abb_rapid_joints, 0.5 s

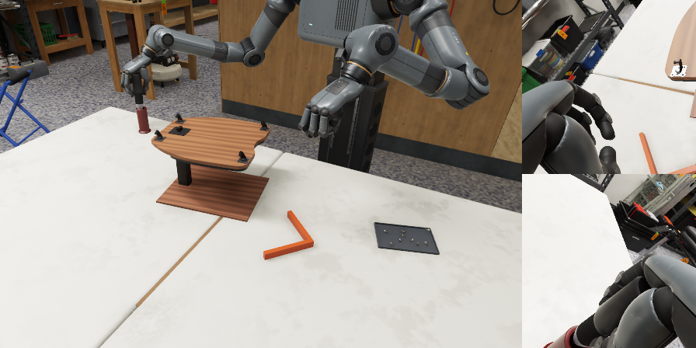R joints 1 27 26 95 28 -66 -3, 509 -567 920, 7 0 -100, 95 -30 7, 28, tips 15 22 123, 25 68 125, 6 64 124, -13 40 60. L joints 14 49 -12 122 43 -79 21, 559 263 1041, 0 0 -100, -96 27 0, 0, tips 17 -35 107, 25 -58 109, 6 -44 75, -13 -40 67. Torso joints 741. Base. Camera 1198 638 1406, -64 -55 -54, -66 75 2
T_ROB_R: MoveAbsJ [1.3,26.8,25.7,95.4,27.9,-66.4,-2.8], vmax, fine, tool0;
T_ROB_R: g_MoveTo 28.0;
T_ROB_R: Set_thumb [15.1,21.6,123.5];
T_ROB_R: Set_index [25.5,68.3,124.6];
T_ROB_R: Set_middle [5.6,64.0,123.6];
T_ROB_R: Set_ring [-13.2,40.3,60.0];
T_ROB_L: MoveAbsJ [13.6,48.5,-11.7,121.8,42.6,-78.7,21.0], vmax, fine, tool0;
T_ROB_L: g_MoveTo 0.0;
T_ROB_L: Set_thumb [17.1,-35.0,107.3];
T_ROB_L: Set_index [24.9,-57.8,108.6];
T_ROB_L: Set_middle [5.6,-44.0,74.6];
T_ROB_L: Set_ring [-13.1,-40.4,66.7];
Set_torso [741.0];
Set_base [0.0,0.0,0.0];

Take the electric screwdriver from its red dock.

T_ROB_R: MoveAbsJ [1.5,26.7,26.5,94.9,29.8,-66.4,-3.2], vmax, fine, tool0;
T_ROB_R: g_MoveTo 26.3;
T_ROB_R: Set_thumb [16.2,24.5,123.8];
T_ROB_R: Set_index [25.2,68.1,124.6];
T_ROB_R: Set_middle [5.6,67.0,124.7];
T_ROB_R: Set_ring [-13.2,40.2,65.3];
T_ROB_L: MoveAbsJ [13.7,48.5,-11.8,121.7,42.5,-78.7,21.0], vmax, fine, tool0;
T_ROB_L: Set_thumb [17.1,-35.4,107.3];
T_ROB_L: Set_index [24.7,-57.2,108.6];
T_ROB_L: Set_middle [5.6,-44.1,74.5];
T_ROB_L: Set_ring [-13.2,-40.5,66.5];
Set_base [-0.1,0.0,0.0];
